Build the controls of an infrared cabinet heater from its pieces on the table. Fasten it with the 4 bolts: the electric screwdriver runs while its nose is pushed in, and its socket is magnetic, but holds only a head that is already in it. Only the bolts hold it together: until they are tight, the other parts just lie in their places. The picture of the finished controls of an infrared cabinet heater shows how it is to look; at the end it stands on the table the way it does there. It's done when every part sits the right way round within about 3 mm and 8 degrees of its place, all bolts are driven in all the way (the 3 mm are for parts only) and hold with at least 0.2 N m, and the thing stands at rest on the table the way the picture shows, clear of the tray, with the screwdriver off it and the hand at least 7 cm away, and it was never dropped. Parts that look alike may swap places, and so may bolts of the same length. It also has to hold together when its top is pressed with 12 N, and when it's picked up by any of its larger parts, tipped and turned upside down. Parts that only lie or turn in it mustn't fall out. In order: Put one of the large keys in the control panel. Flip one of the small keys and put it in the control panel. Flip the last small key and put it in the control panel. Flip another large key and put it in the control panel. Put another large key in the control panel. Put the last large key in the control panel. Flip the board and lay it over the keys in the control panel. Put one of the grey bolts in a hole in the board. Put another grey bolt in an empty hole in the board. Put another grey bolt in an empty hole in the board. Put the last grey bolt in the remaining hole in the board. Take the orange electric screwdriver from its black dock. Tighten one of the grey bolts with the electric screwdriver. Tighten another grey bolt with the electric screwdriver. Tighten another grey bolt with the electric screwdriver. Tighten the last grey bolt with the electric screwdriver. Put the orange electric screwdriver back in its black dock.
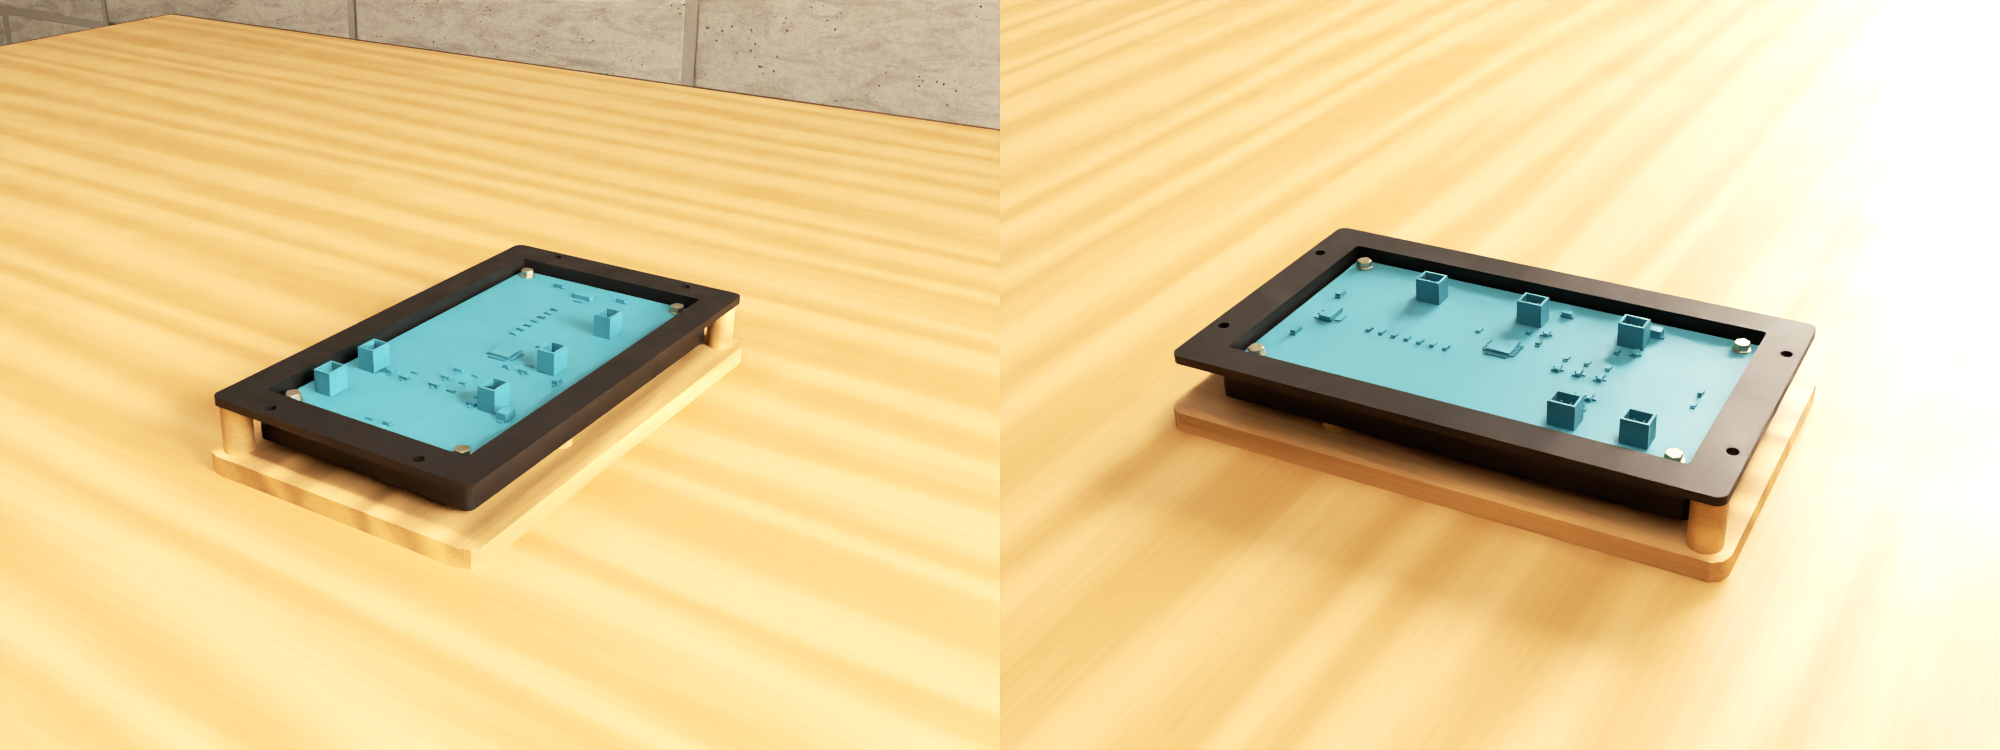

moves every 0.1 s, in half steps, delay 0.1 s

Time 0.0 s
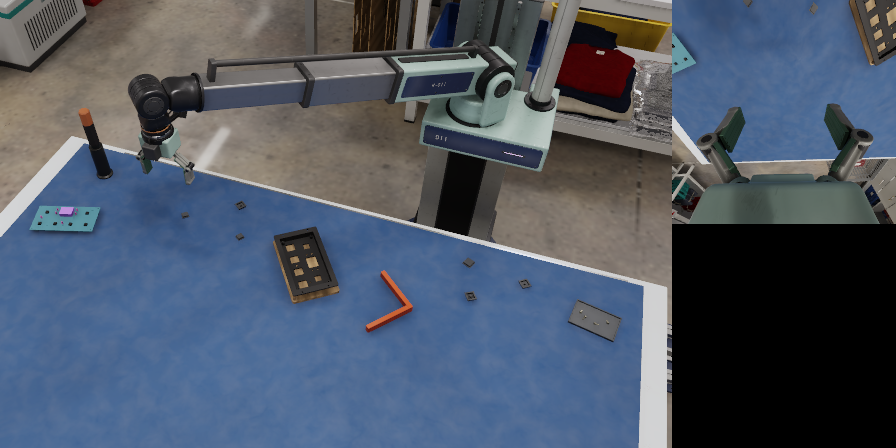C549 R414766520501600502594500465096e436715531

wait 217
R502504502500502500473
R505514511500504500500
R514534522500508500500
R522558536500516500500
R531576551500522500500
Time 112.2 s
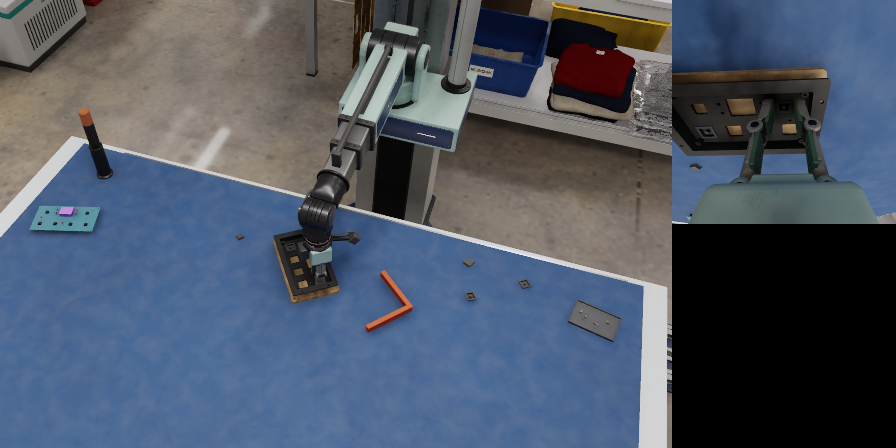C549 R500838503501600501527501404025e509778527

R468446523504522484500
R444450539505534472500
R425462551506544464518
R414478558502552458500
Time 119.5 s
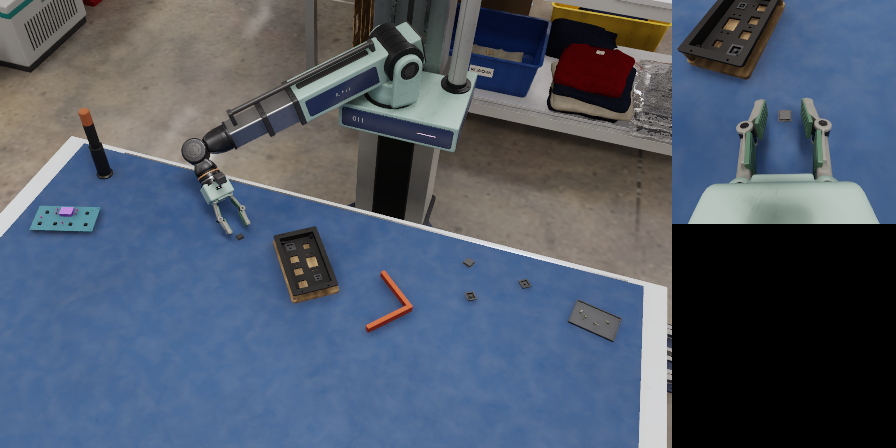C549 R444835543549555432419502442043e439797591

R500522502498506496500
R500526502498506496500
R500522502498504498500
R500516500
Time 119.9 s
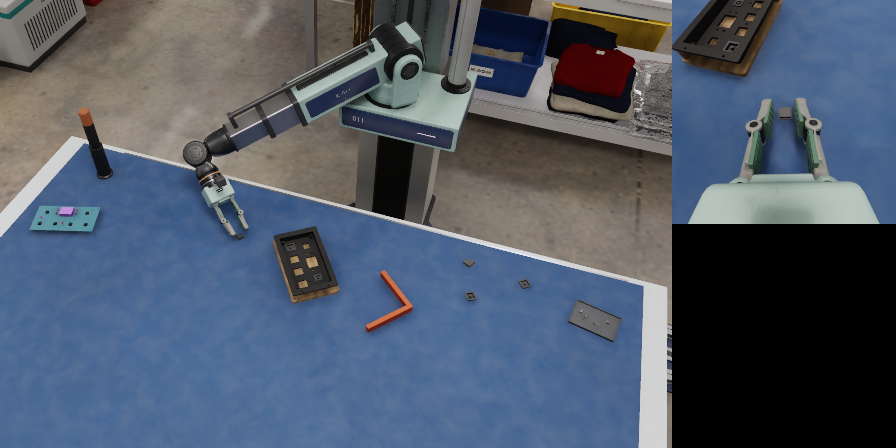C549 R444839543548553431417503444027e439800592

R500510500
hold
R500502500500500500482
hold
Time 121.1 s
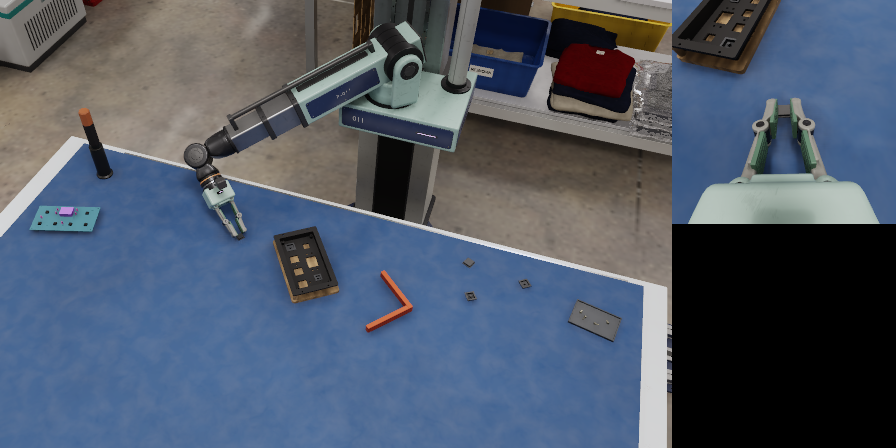C549 R444840543548553430417503445015e439802592

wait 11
R500496500
R500486498
R507472495504496502500
R524452486513488509500
R543442476522478518500
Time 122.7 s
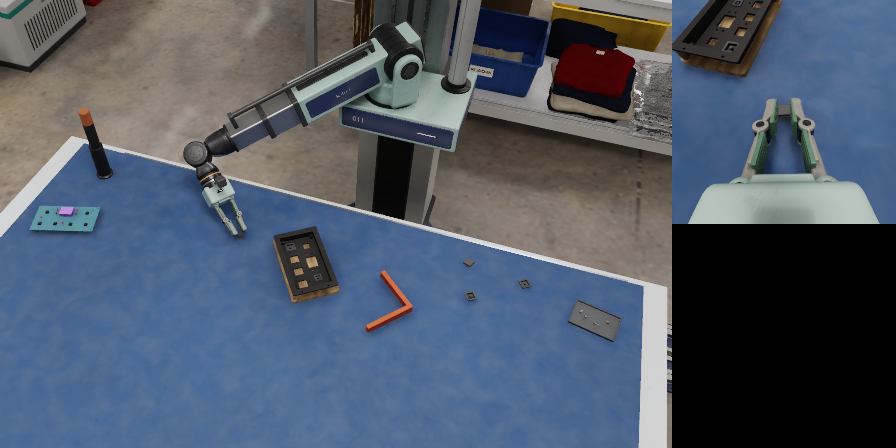C549 R444838543548554431417503444015e440800592

R566448468531468527500
R582462462535462534500
R589476459536458538500
R591486455536456542500
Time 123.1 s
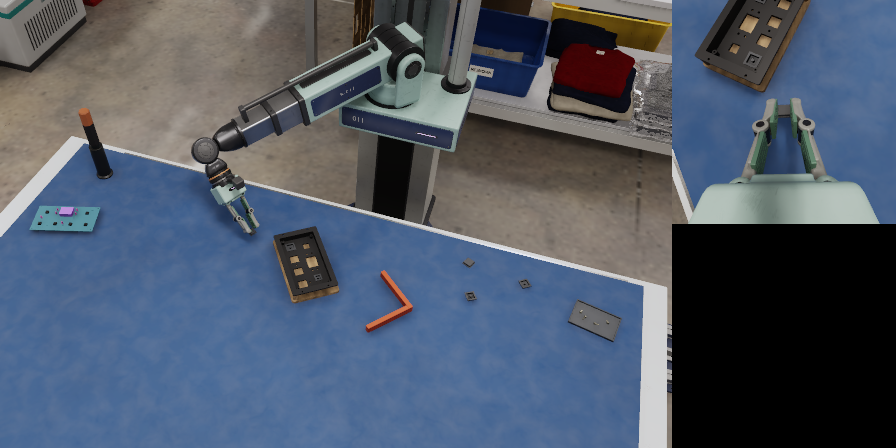C549 R455830537549573452429502430015e448785580

R593490453534456544500
R595492453530456545500
R601492456527456549500
R603494456523456551500
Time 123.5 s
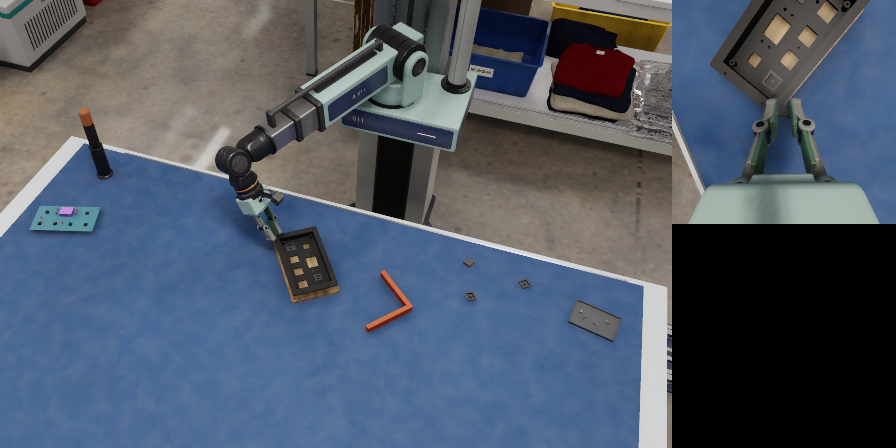C549 R471828530537591480449501414015e467775561

R603494456521456552500
R601494456517456552500
R601496456513456554500
R601498456509458553500
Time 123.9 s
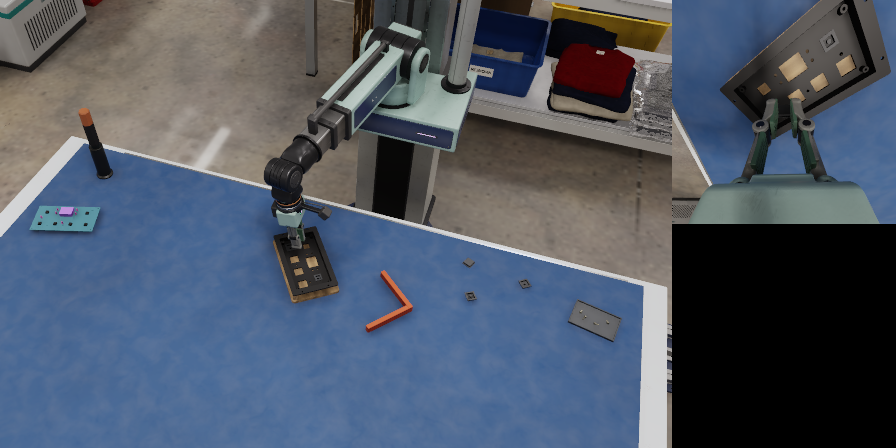C549 R488827522510599498472501404015e493769547

R599502458506458555500
R597504460503456555500
R596508462501456554500
R596514462497456554500
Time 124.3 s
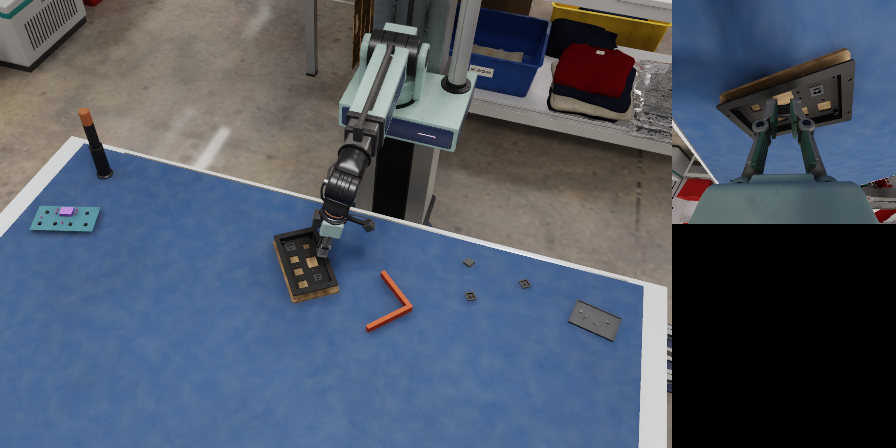C549 R505828515478598501497500400015e522770540

R594526461493458552500
R584540464491462545500
R565550472491472533500
R542552482494482521500
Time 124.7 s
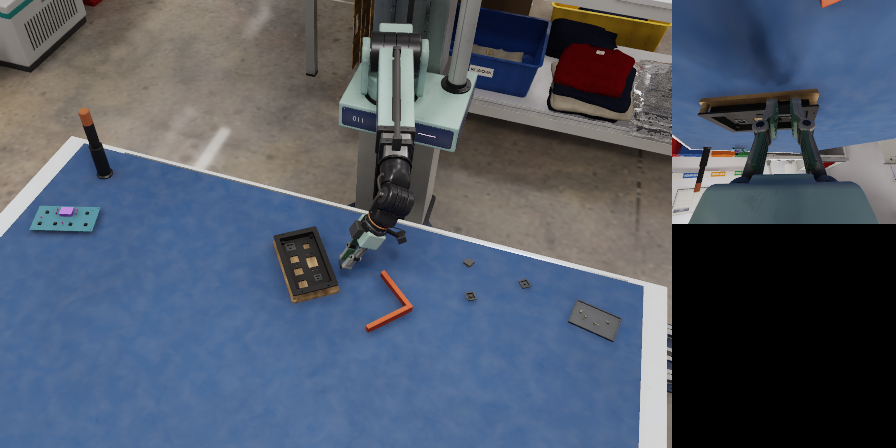C549 R520833509451587489521500402015e547778540

R523546490
R513536495498496504500
hold
R502510500500498500514
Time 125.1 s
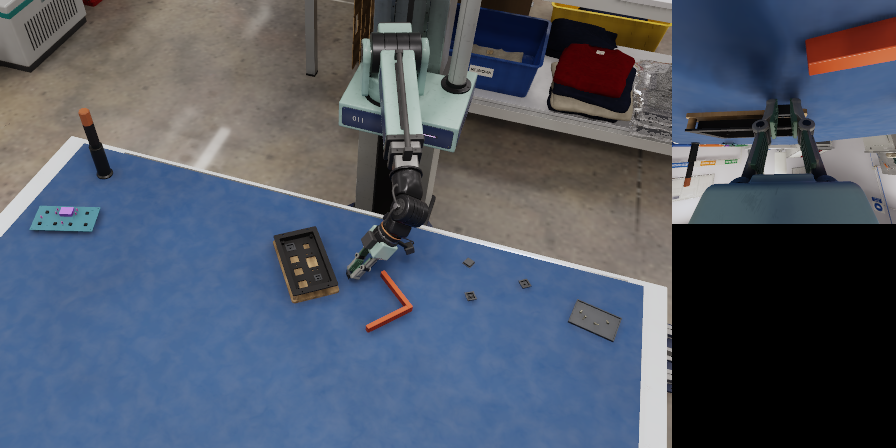C549 R524840507446583484526499403015e555787541

R500502500502498500512
hold
hold
R500498500
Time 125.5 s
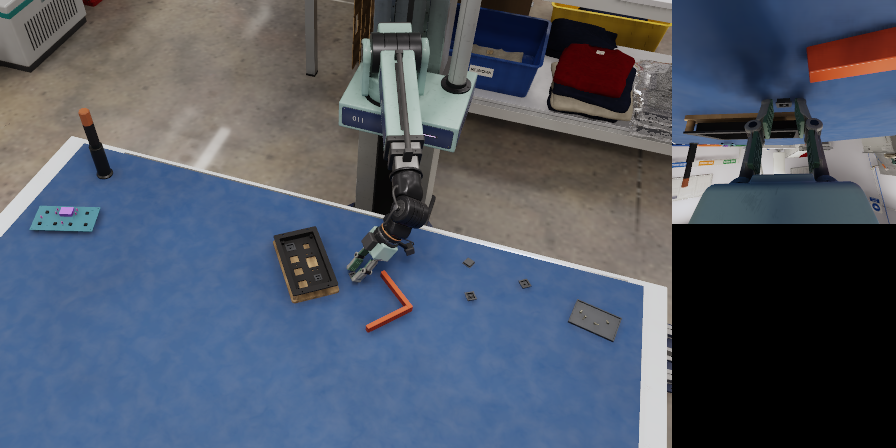C549 R524841507446583484527499404028e555788541

R500490500501500494500
R498484500503502486500
R498482500509502471500
R496484500515500455500
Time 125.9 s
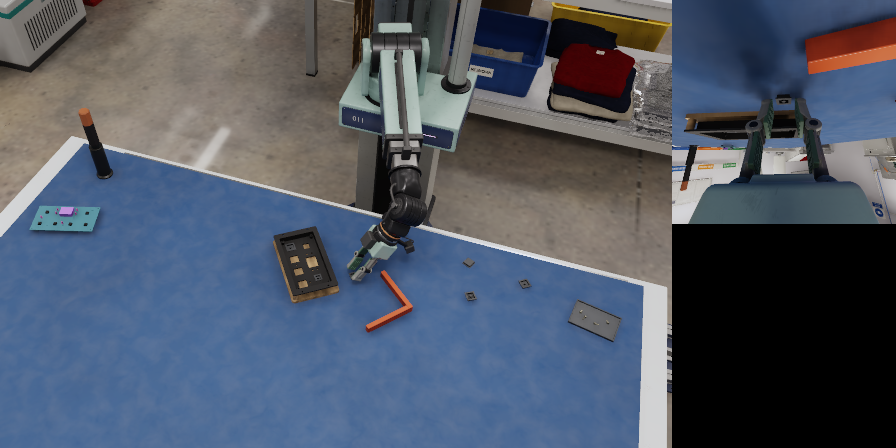C549 R524839507450585486527499404027e554786541

R496490498518500444500
R494492497518500440506
R496496498516500443500
R496498498513500451500
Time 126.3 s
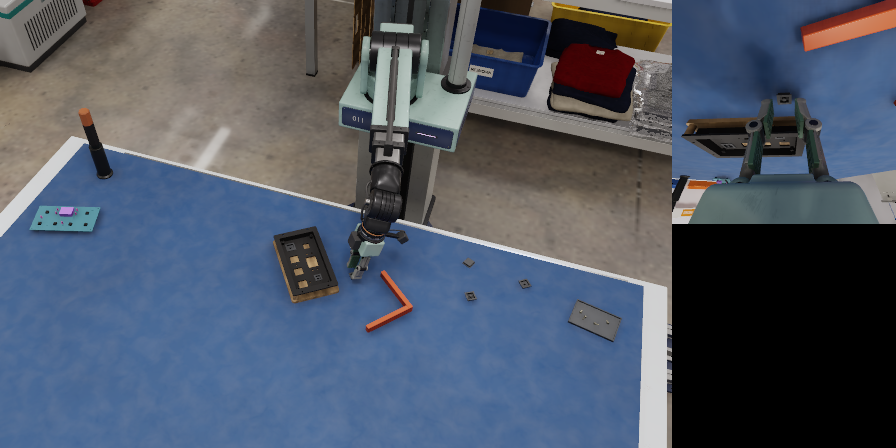C549 R523837507479598495526500403032e541779536

R498500500510500463500
R498500500507500475500
hold
R500500500503500494500
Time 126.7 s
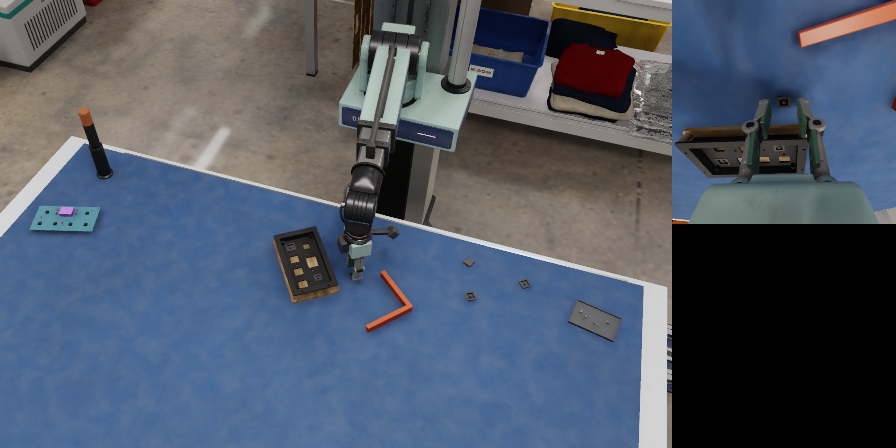C549 R523837507500600500526500403033e530777532

hold
hold
hold
hold
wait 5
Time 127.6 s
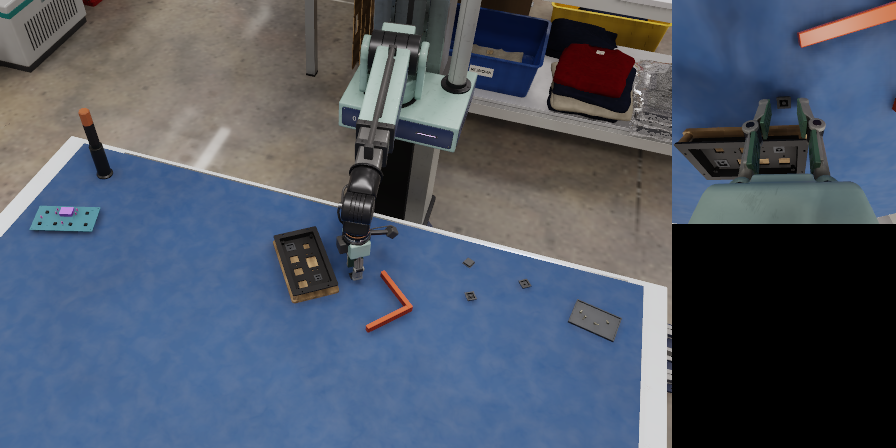C549 R523837507501600501526500404033e529777532

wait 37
R498502500500498500494
R496508500500496502500
R494516499498494504500
R494520499
R496520500
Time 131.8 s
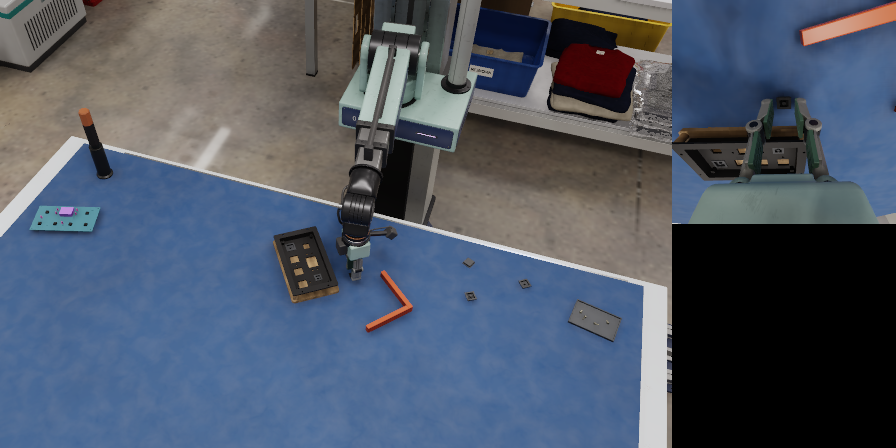C549 R523838507500600500528500404027e529778532

R498516500
R500512500
hold
R500502500500500500483
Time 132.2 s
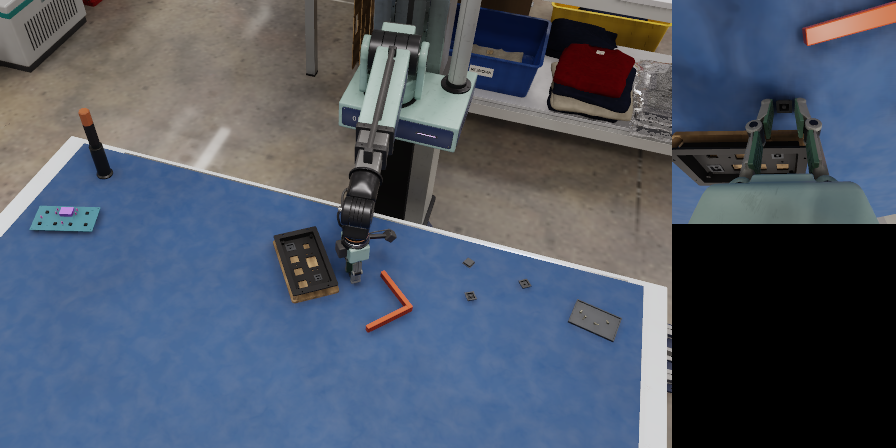C549 R522841507500600500529500404027e529780532

hold
hold
hold
hold
hold
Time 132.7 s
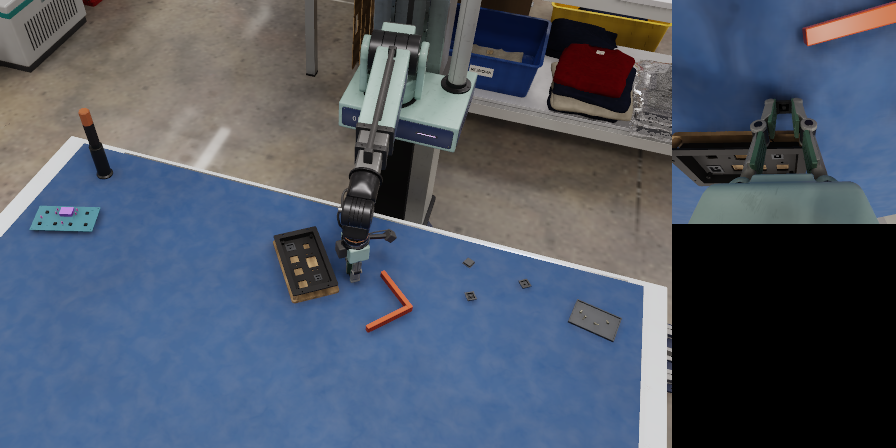C549 R522842507500600500529500404019e529781532

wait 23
R500492500
R500478500
R491458507
R476440520
R452432537500502500500
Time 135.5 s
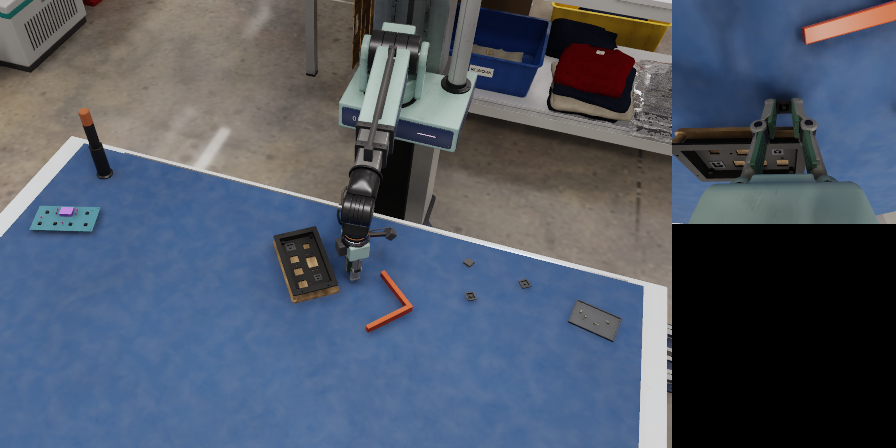C549 R522839507500600500529500404019e528778532

R428434557
R408454571502502500500
R397478580502502500500
R398502578502504500500
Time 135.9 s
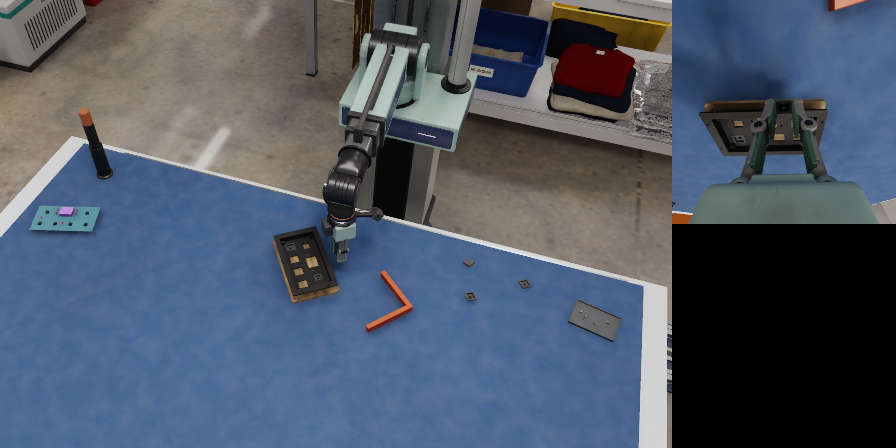C549 R514829513500600499528499404019e520769540

R404518571
R422524556502502500500
R446520541
R469512525
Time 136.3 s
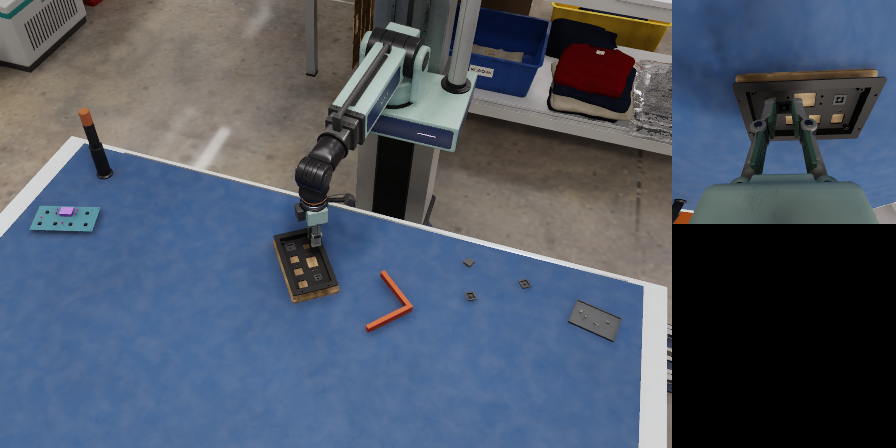C549 R496829527501600500527500404019e507770550

R487506513
hold
hold
hold
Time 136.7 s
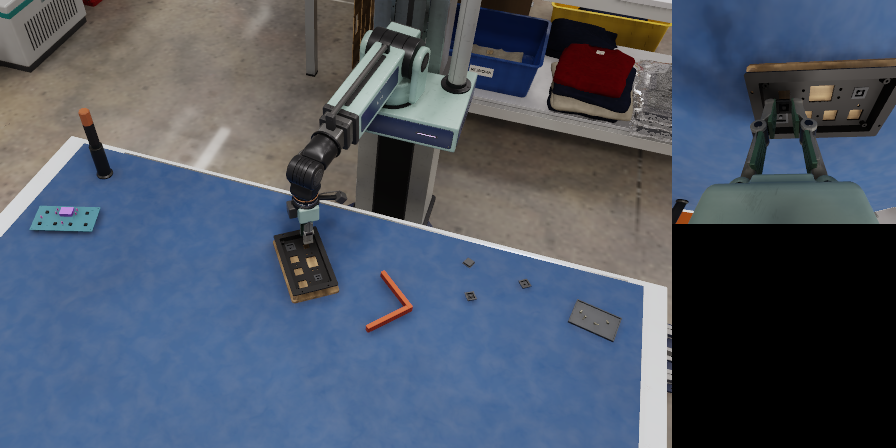C549 R492831530501600501527500404019e505771553

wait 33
R500502500
R498508500
R498512500502500500500
R498514498
R498514498
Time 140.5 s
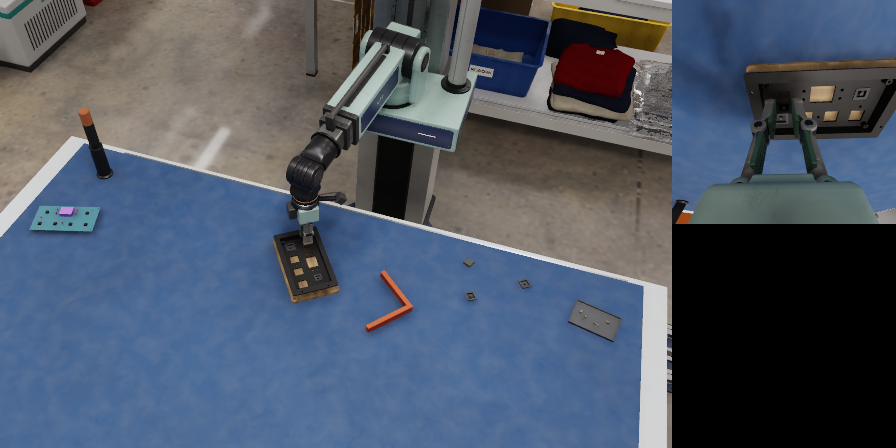C549 R492832530501600501527501404019e504772552

R500516498
R500516500
R500516500
R500516500
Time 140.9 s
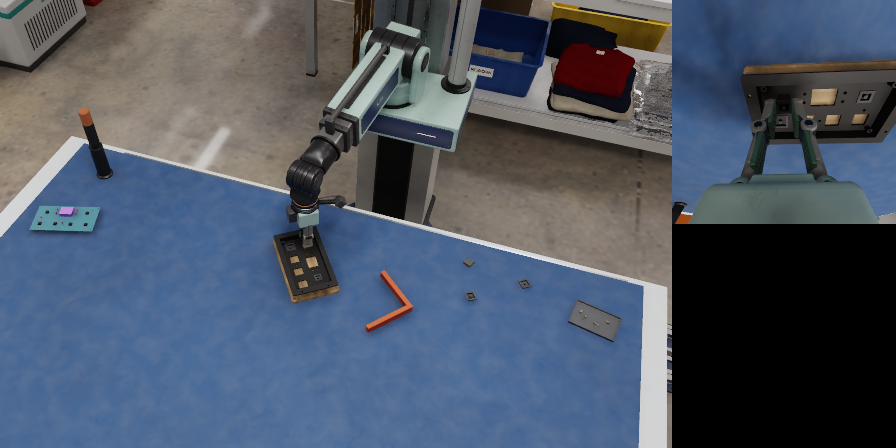C549 R491834530500600501527501404019e504774552

R500518500
R500516500
hold
R500506500
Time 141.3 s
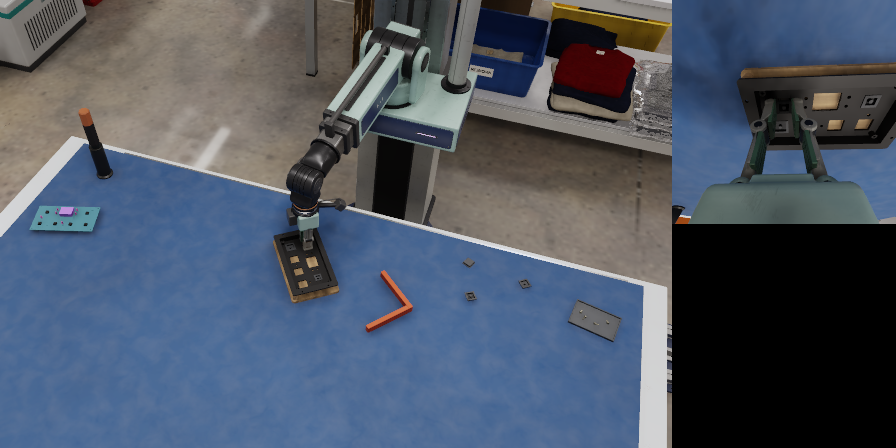C549 R492837530500600502527501404019e504777552

R500506500
hold
R500504500
hold
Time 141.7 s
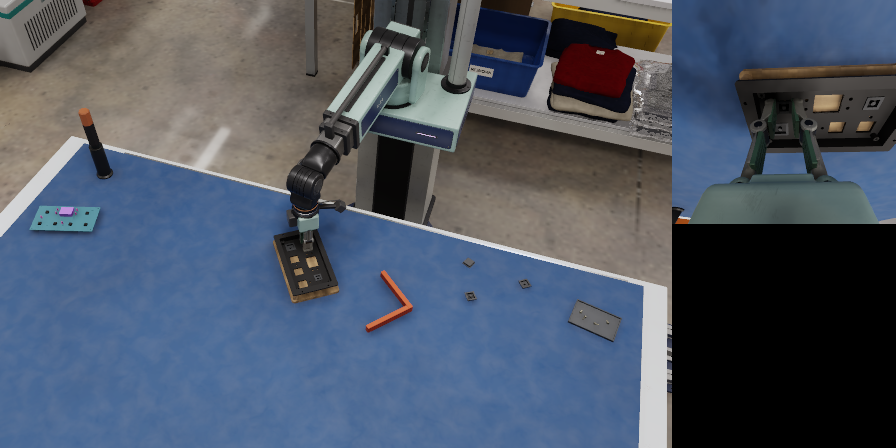C549 R491838530500600501527501404019e504778552

R500502500
hold
R500504500
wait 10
R500502500
R500500500
hold
hold
R500500500500500500514
R500500500500500500506
R500500500
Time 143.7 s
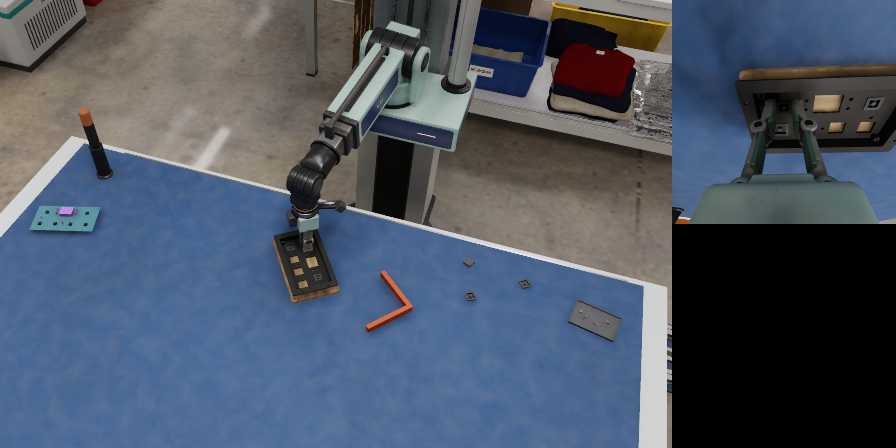C549 R491838530500600501527501404021e504778552

hold
hold
hold
hold
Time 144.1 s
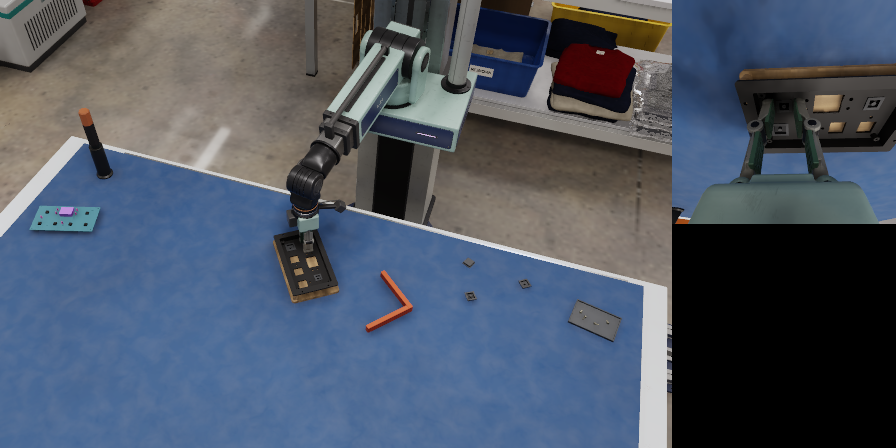C549 R491838530500600501527501404025e504778552

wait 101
R500496500
R500482500
R508466499500500498500
R530448497503496492500
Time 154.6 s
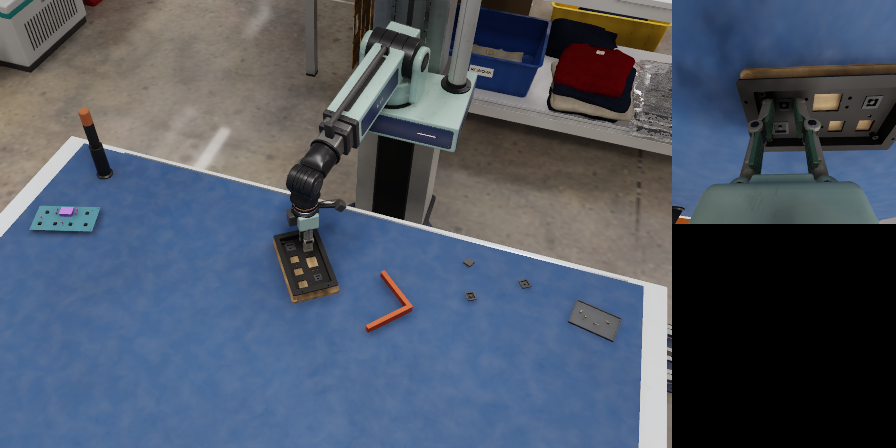C549 R492837530501600502527501404025e504777552

R559442492506494484500
R592456489508488477500
R612474485511486471524
R627488481511484467500
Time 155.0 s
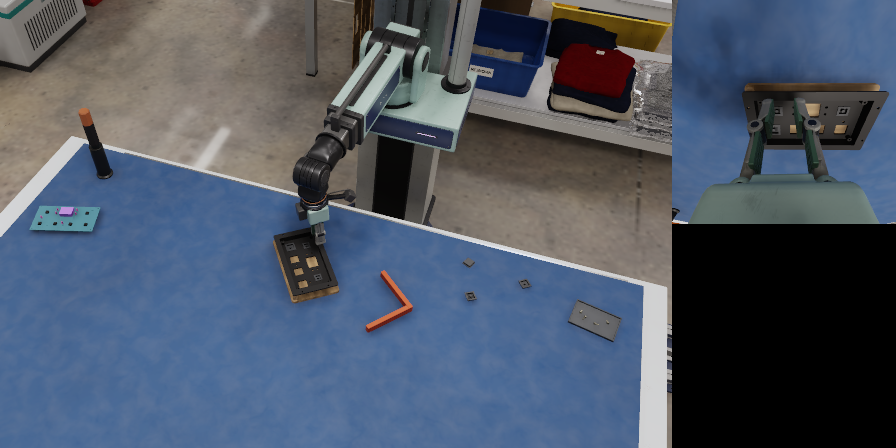C549 R502828529509599505531502405025e508770550

R631496479514484465500
R633502481514484465500
R634506483516484465500
R637508482516484465500
